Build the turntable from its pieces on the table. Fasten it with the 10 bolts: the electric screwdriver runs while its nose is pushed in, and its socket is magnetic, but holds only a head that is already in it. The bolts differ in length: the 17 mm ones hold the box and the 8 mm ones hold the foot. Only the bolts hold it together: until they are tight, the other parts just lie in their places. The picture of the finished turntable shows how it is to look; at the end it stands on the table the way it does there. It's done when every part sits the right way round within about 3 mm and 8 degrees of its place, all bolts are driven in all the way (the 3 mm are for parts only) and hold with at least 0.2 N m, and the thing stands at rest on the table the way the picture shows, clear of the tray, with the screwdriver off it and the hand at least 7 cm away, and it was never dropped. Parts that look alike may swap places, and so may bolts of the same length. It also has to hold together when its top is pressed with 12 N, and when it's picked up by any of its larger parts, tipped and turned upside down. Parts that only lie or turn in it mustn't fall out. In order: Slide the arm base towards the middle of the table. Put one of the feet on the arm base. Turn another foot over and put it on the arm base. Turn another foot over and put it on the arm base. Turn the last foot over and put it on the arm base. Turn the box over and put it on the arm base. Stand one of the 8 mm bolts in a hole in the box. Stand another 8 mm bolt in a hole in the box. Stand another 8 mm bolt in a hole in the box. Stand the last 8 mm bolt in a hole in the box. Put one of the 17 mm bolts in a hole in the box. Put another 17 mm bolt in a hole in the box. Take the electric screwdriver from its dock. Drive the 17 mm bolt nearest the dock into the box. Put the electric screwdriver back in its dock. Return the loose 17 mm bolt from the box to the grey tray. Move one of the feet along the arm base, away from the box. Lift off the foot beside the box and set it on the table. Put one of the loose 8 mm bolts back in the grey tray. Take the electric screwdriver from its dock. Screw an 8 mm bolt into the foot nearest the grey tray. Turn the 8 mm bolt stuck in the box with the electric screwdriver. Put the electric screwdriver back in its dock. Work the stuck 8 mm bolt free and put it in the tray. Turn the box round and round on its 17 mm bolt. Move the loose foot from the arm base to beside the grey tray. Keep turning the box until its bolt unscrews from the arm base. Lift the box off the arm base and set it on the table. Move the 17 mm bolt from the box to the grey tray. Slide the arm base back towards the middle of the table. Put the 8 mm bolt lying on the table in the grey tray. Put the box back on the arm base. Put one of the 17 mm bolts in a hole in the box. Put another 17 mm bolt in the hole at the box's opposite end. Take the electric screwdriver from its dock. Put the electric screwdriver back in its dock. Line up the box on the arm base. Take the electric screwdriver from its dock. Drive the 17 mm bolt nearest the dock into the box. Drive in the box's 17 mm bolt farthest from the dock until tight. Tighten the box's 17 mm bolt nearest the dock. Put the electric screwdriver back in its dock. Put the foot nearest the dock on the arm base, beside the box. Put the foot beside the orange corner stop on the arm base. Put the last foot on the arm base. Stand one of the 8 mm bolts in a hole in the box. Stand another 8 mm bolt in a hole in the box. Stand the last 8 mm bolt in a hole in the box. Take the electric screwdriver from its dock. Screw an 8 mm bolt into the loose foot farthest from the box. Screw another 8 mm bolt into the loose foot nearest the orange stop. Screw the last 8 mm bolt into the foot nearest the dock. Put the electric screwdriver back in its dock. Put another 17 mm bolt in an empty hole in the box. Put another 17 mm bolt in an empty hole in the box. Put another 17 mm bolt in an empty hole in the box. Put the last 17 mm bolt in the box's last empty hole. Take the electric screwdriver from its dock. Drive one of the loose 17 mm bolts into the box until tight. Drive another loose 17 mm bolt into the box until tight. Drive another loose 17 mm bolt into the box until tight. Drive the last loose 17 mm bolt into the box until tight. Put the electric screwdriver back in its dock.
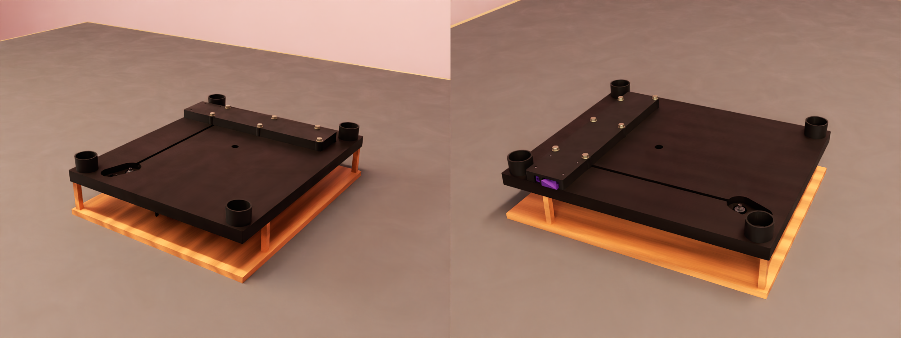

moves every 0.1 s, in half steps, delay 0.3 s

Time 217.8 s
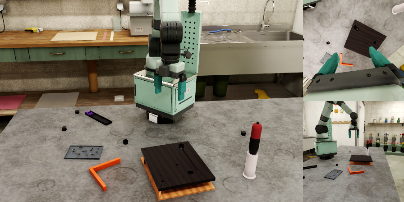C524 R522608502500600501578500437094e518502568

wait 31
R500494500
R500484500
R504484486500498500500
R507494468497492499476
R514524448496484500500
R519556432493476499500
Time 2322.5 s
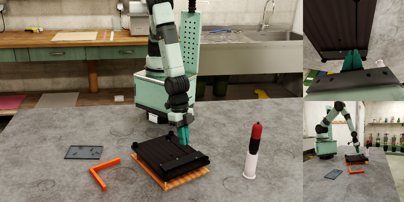C524 R541656493517596477576502564006e514526538

hold
R500500500500500500500
hold
hold
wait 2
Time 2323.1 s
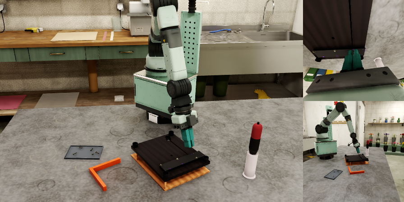C524 R543658492519595474577502564006e516527537

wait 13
R499508498
R501516497
R501522497500498500500
R502522499
R500518500
R500516500
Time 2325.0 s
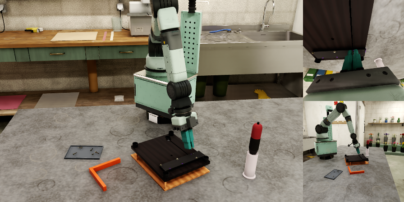C524 R543661492519595474576502565006e517529535

R499512498
hold
R500504500
R500502500
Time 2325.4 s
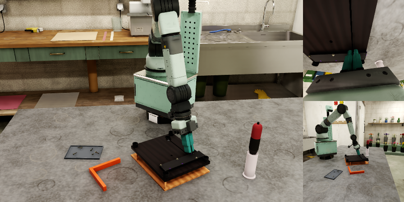C524 R543664492519595474576502565006e518532533

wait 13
R500498500
hold
R500498500499498498500
R498500501499496498500
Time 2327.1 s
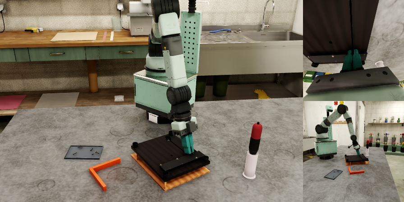C524 R543664492519595474576502565006e518532533

R498502501
R498504501
R500506500
hold
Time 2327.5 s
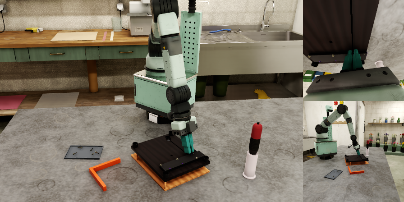C524 R542664492520594474575502566006e516532533

hold
hold
hold
R500500500
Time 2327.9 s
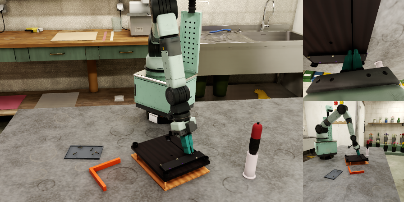C524 R542665492521594474575502566006e516533532

hold
hold
hold
hold
hold
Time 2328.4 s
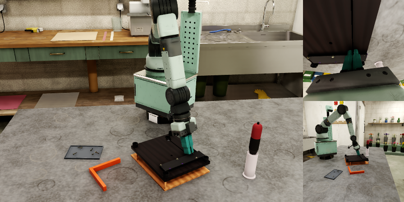C524 R542665492521594474575502566006e516533532

hold
hold
hold
hold
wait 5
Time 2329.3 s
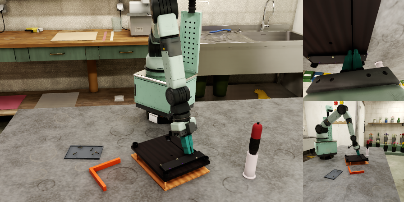C524 R542665492520594474575502566006e516533532

hold
hold
hold
hold
hold
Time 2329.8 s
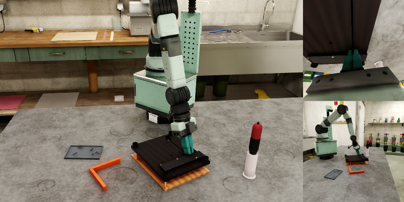C524 R542665492520594474575502566006e516533532

hold
hold
hold
hold
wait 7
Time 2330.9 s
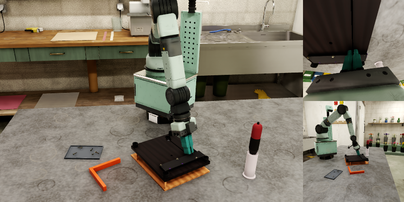C524 R542665492520594474575502566006e516533532

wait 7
R500500500500500500514
R500500500500500500505
hold
hold
hold
hold
hold
hold
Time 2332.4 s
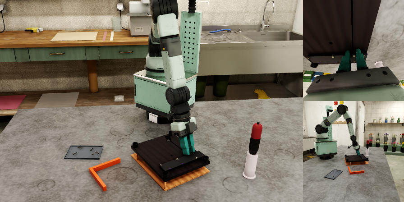C524 R542665492520594474575502566020e516533532

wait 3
R500496500
R500492500
R500484500
R500480500
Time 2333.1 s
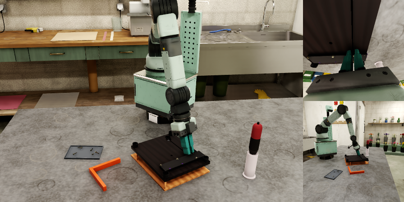C524 R542665492520594474575502566011e516533532

R500478500
R498474501
R488460502503504501500
R470448503506508503521
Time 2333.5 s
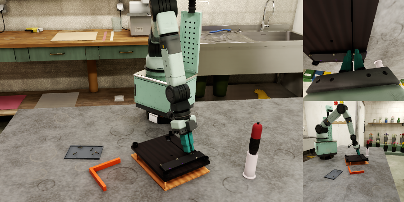C524 R542661492520594474575502566011e515530534

R441446510513514507500
R419456518518518508500
R403468523524522510500
R395480522526526510500
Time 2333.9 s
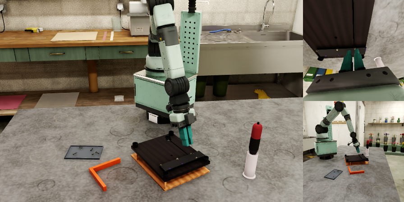C524 R538653493518595476577501563017e509523541

R393490521529530511500
R394494523531532510500
R394496523533532509500
R397496521534532508500
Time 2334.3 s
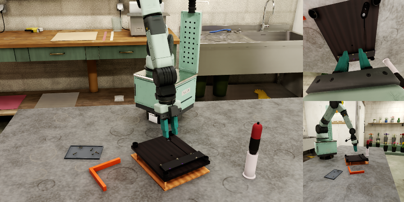C524 R518647497509599490587497549032e498520545

R399498520537534509500
R396498519537536509500
R399500520538534506500
R394504520537534504500
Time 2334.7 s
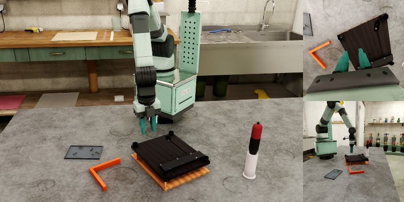C524 R494645502502599516597494523032e490524544

R394510520536534503500
R395516522535534501500
R399524520535532501500
R402536518534528499500
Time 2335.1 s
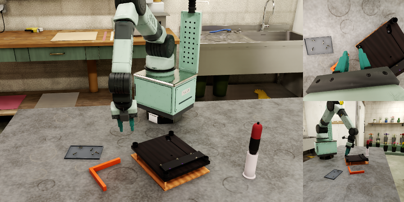C524 R475646506505593537600494501032e482534539

R417556515529526498500
R431572511526524497500
R446582510524520498500
R463578507518514499500
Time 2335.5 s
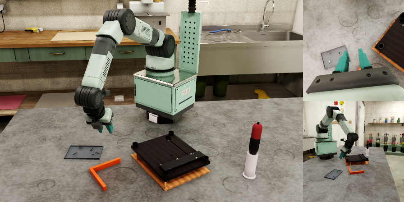C524 R453653510518580558597497475032e470555534

R475570505511510499500
R487550501506506499500
R496530500
hold
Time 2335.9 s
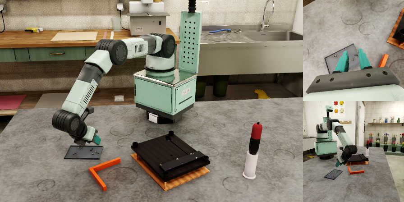C524 R445667511526571565593499464032e465582531

hold
hold
hold
hold
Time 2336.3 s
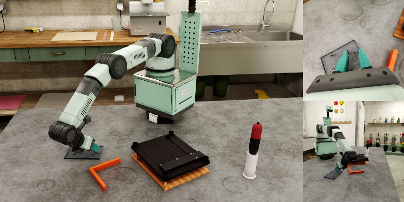C524 R444672511527570566593499462032e465588532

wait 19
R500504500500502500482
R500512500500504500500
R501520502500506500500
R501522502500506500500
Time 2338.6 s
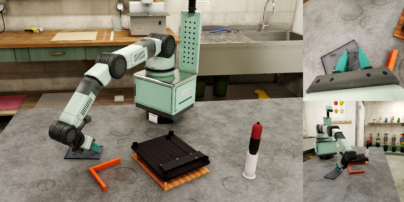C524 R444672511527570566593499462032e465588532

R499518503
R500512500
R500508500
hold
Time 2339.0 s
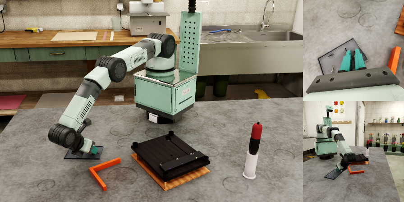C524 R444676511530570565591499459014e464592532

hold
R501504502500500500486
hold
hold
hold
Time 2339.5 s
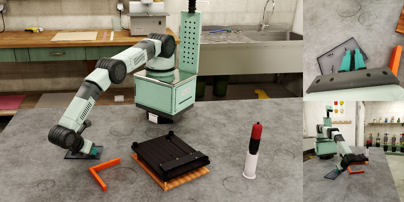C524 R444677511530570565591500459008e464593532

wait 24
R502496499
R503484501
R513470495500502504500
R526462490502506512500
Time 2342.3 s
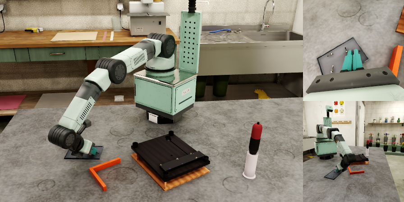C524 R444677511530570565591500459006e464593532

R553464477505514525500
R578472468506522536500
R593478461507530544500
R595480460506534552500
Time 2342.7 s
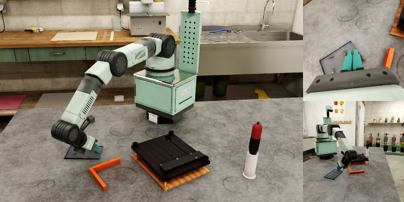C524 R449670509526571565589508455006e468582530

R597482459504538555500
R596484462503542558500
R591484462498546558500
R589484462496546558500
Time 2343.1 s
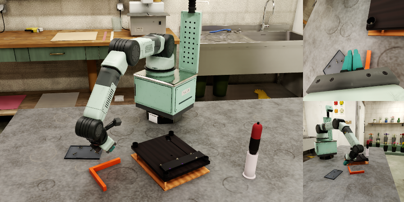C524 R469666501515576563568539438006e484570523

R585484464492548555500
R586484465489548554500
R588484464486550553500
R589486462483552551500
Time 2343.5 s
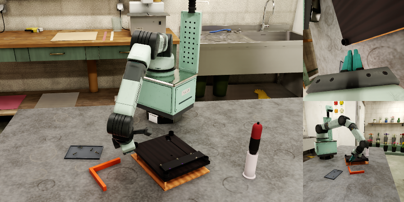C524 R487663494502581559523557421006e504563520

R591486458481554548500
R596484458478554547500
R596482458478552542500
R597482457478550538500
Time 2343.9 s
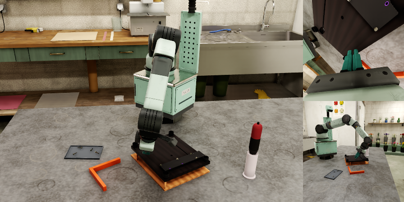C524 R508659485490586550466544417006e524560520

R596484458478546531500
R588488464481538524500
R567500472486526517500
R545512482492516509500
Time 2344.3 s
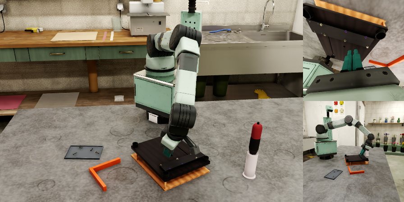C524 R526656477483589542434521428006e540561523

R520516491497508504500
hold
hold
R500500500
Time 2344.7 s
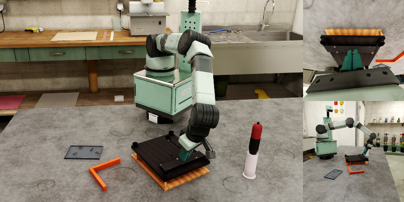C524 R536657473481590538424510436006e546566523

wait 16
R500502500500502500500
R498510501
R497520499499504498500
R498522501499504498500
R498522501
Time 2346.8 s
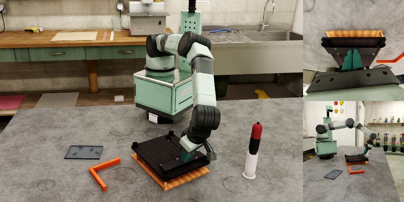C524 R536658473481590539423511437006e545567523

R498518501
R498514501
R500510500
hold
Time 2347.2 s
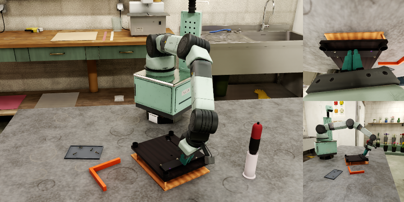C524 R536662473482591539422511438006e545570522

R500502500
hold
hold
R500500500
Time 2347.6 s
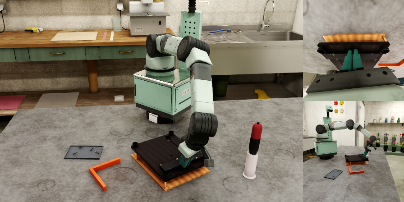C524 R536664473482591538422511438006e545571522

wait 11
R502500499501502502500
hold
R502502499
R500504500
R500504500
R500504500
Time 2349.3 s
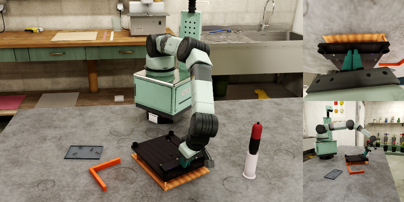C524 R536664473482590539422511439006e545572522

hold
hold
hold
hold
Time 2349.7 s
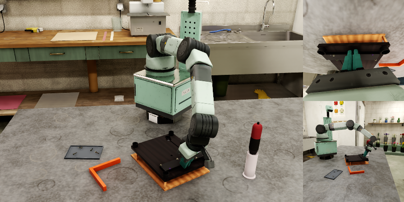C524 R536664473482590539422511439006e545572522

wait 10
R500500500
R500498500
R498496501
hold
R498500501
R500502500
